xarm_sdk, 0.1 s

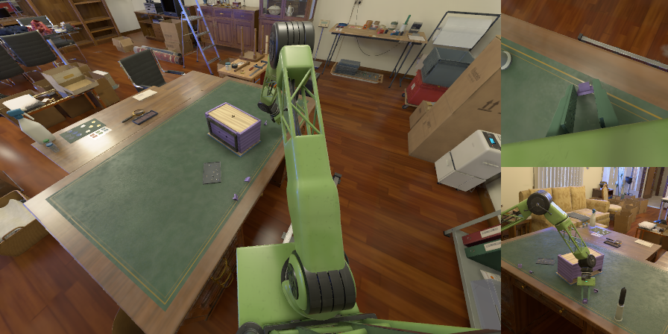R 952 -141 30, 4 -62 -79, -100 -6 0, 28. Base. Head -5 50. Camera 16 188 737, 64 -6 -77, -9 -100 0
arm.set_servo_cartesian([952.3, -140.8, 30.4, -179.7, -38.3, -86.9])
arm.set_gripper_position(228)
base.move(0.0, 0.0, 0.0)
head.move(-5.0, 50.1)

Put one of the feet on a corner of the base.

arm.set_servo_cartesian([951.7, -136.7, 23.4, -180.0, -38.3, -86.7])
arm.set_gripper_position(0)
